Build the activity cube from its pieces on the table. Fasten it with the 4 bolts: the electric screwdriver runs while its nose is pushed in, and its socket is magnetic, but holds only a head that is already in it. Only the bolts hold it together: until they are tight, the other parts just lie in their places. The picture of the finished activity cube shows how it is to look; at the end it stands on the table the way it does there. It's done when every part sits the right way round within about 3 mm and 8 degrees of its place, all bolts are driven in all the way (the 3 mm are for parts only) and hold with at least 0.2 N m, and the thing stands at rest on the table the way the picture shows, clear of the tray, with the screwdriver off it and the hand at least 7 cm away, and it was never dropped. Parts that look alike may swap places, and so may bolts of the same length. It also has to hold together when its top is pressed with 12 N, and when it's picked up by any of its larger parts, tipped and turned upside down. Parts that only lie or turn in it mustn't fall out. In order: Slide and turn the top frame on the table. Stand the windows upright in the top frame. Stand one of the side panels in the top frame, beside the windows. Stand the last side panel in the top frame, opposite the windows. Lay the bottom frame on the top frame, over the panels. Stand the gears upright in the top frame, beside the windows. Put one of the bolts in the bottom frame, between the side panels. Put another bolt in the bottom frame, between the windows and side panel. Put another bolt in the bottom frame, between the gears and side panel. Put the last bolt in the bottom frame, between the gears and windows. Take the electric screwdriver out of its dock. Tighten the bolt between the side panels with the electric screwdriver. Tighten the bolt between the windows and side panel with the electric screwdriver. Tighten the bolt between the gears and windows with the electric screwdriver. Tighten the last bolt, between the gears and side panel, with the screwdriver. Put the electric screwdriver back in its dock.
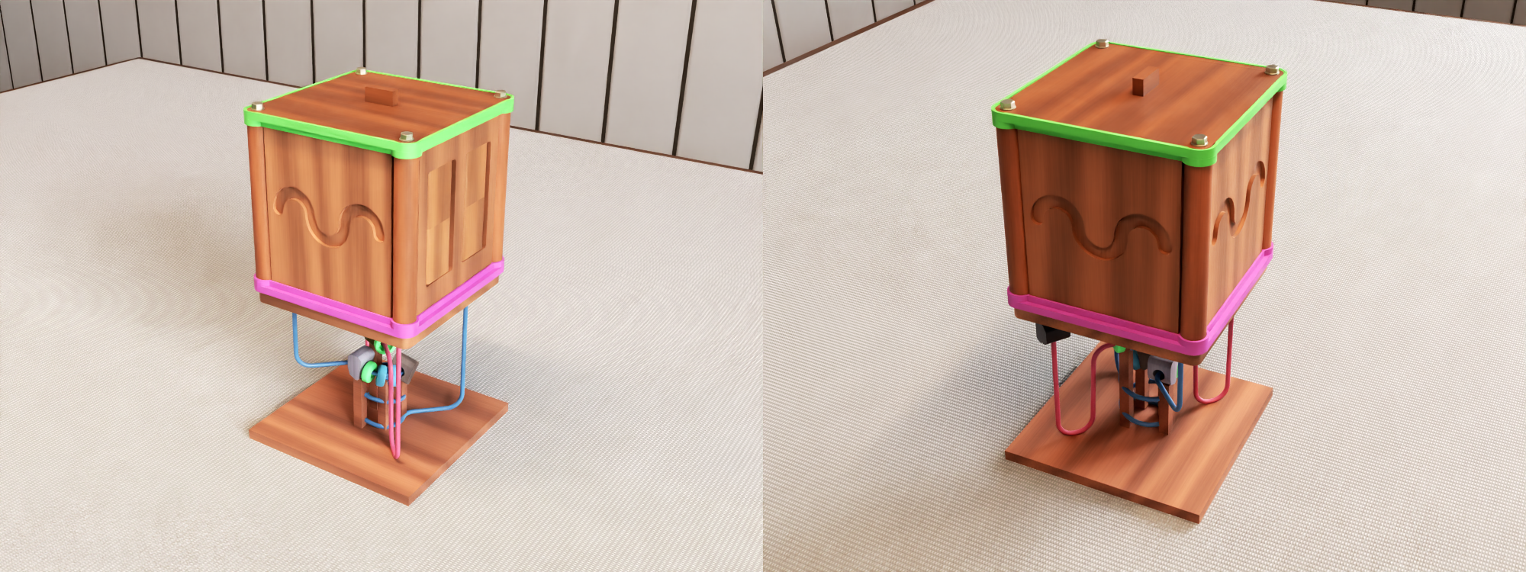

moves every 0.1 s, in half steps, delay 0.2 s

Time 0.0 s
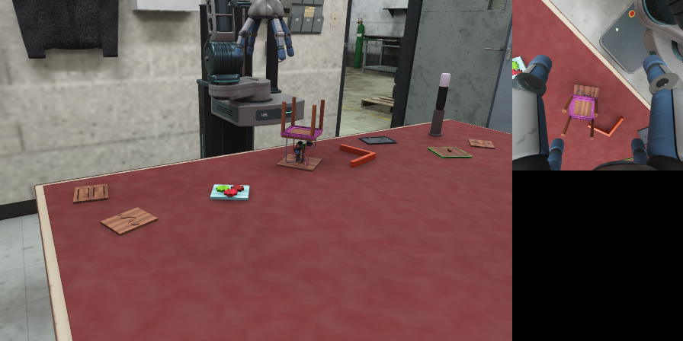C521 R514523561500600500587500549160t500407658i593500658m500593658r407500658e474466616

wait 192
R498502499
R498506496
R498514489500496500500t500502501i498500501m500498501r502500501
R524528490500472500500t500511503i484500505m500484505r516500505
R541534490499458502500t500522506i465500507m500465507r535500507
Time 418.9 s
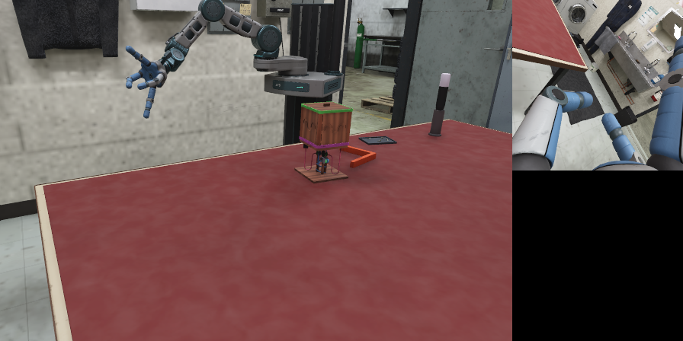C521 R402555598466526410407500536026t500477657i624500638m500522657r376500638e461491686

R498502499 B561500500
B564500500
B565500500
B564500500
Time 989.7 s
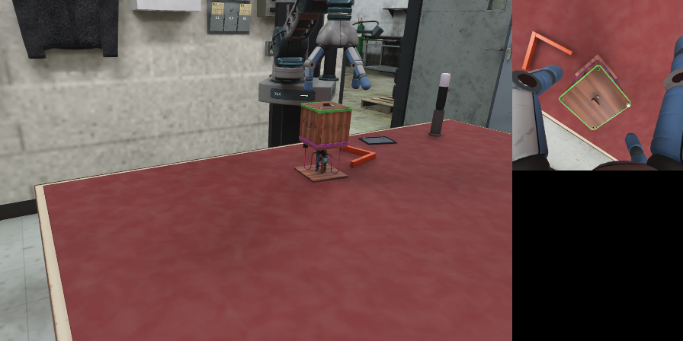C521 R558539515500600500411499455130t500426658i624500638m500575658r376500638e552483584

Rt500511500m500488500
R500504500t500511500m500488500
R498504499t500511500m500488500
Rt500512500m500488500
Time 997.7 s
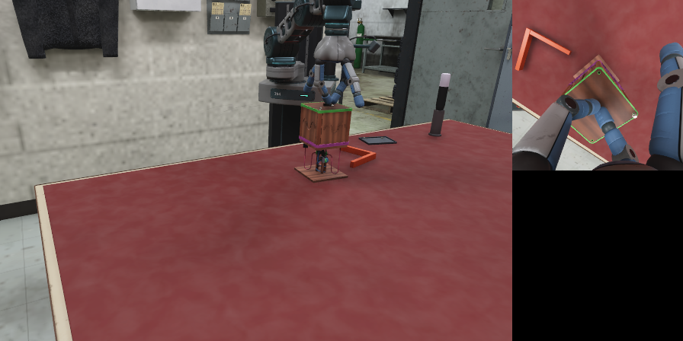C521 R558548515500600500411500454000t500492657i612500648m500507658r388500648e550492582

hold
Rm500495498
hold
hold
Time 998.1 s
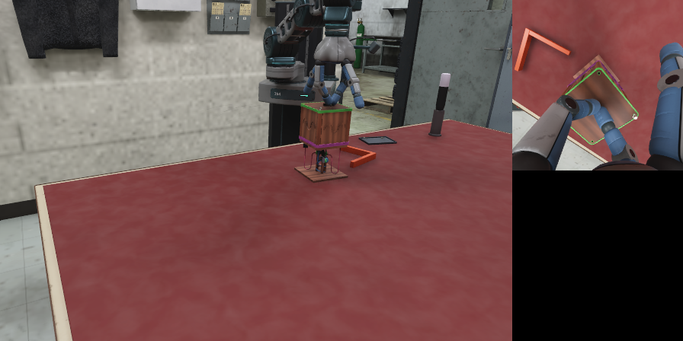C521 R557549515500600500411500454000t500492658i612500648m500506657r388500648e550493582

hold
hold
hold
R502500501
R503500502
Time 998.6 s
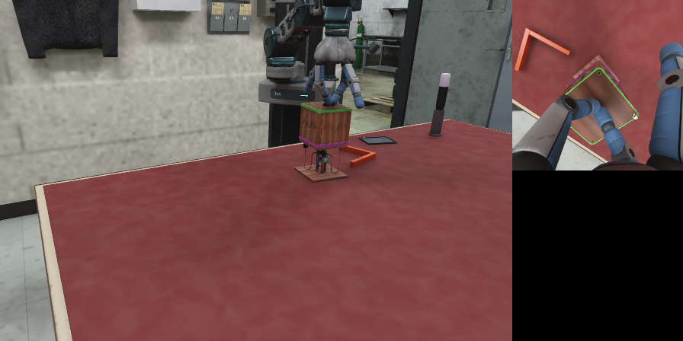C521 R558548515500600500411500454000t500492658i612500648m500506658r388500648e550493582

R505500503
R505502503
R503502502
R504504501
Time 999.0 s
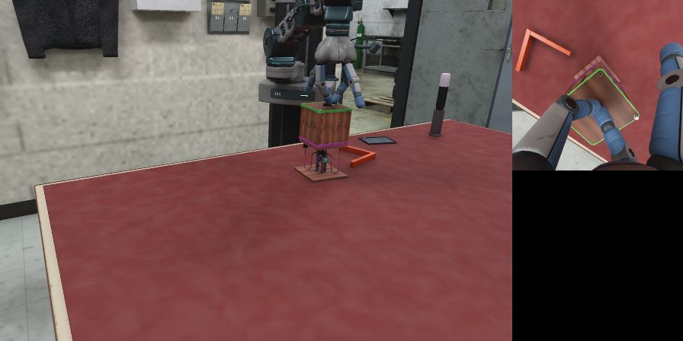C521 R558548516501600500411500454000t500492658i612500648m500506658r388500648e550492582

R506504502
R508504503
R505504503
R505502503
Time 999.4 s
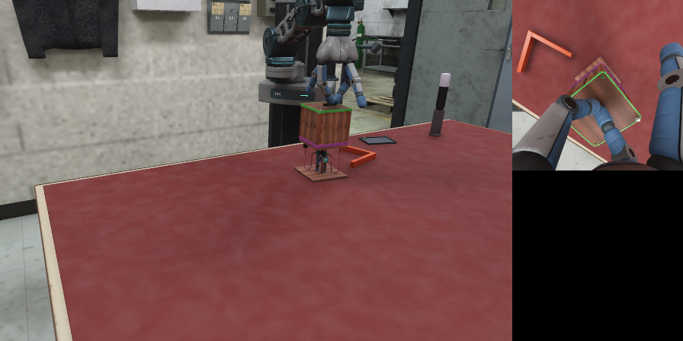C521 R559548516500600500411500454000t500492657i612500648m500506658r388500648e551492582

R506502502
R504496501
R502490501
R499480502
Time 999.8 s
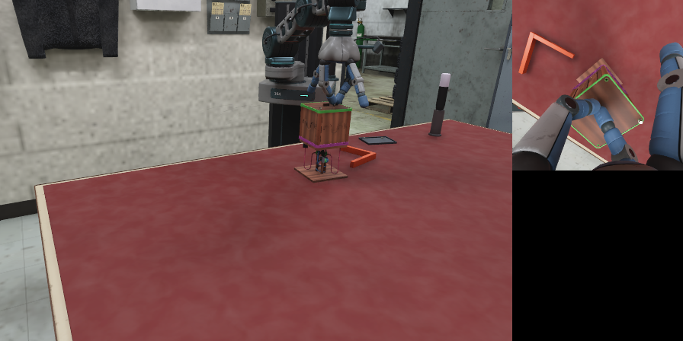C521 R561548517500600500411500454000t500492658i612500648m500506658r388500648e551492583

R495474504
R488468504
R485466504
R488472504
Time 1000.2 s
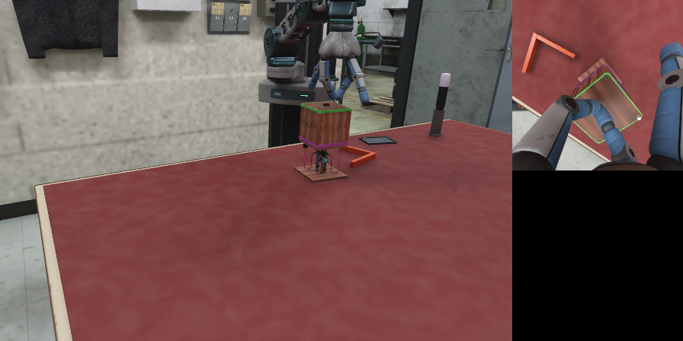C521 R561546517500600500411500454000t500492657i612500648m500506658r388500648e551489583

R490480503
hold
hold
R500500500
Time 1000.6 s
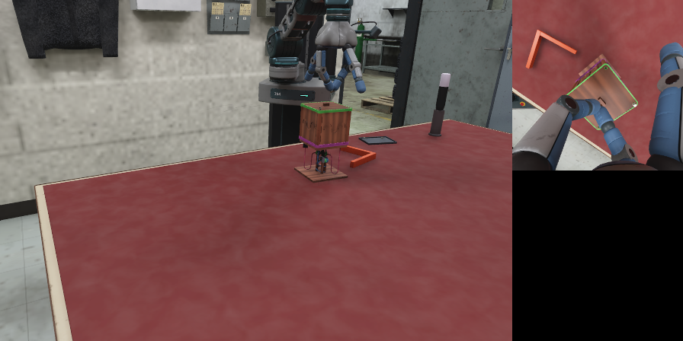C521 R558539518500600500411501454000t500492657i612500648m500506658r388500648e550483585

hold
Re512498496
hold
hold
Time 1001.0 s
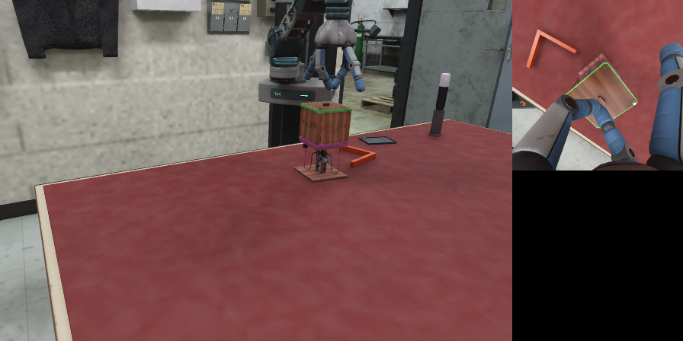C521 R558539518500600500411500454000t500492657i612500648m500506658r388500648e550483585

hold
hold
hold
hold
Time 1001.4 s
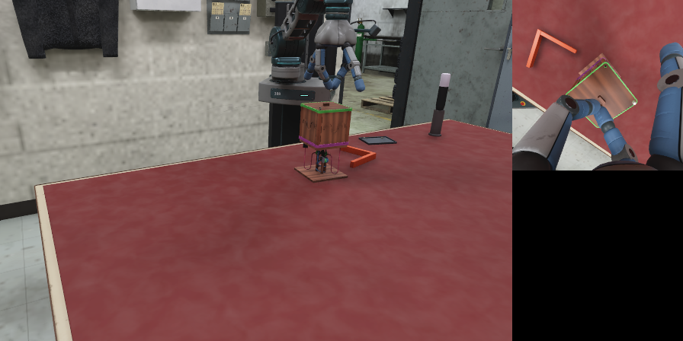C521 R558539518500600500411500454000t500492657i612500648m500506658r388500648e552483585

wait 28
R503502500
R506506499
R510510497
R511512495
R512514496499502502500
R510514497
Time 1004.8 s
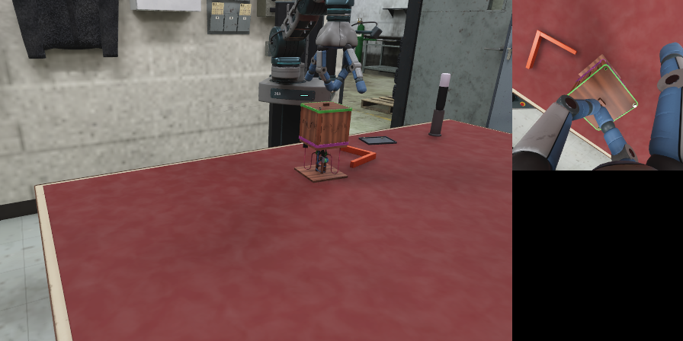C521 R558540518500600500411500454000t500492657i612500648m500506658r388500648e552484584

R507514497
R504516498
R503516500
R500516500
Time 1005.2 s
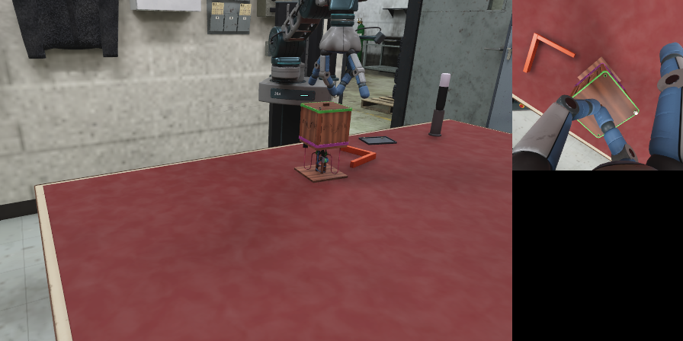C521 R561543517500600500411500455000t500492657i612500648m500506658r388500648e554487583

R499514502
R500510500
R500508500
R500508500
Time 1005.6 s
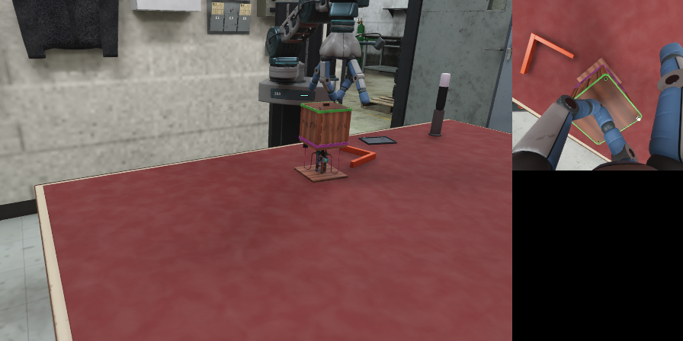C521 R561546517500600500411500455000t500492657i612500648m500506658r388500648e554490582

hold
R500502500
R500502500
hold
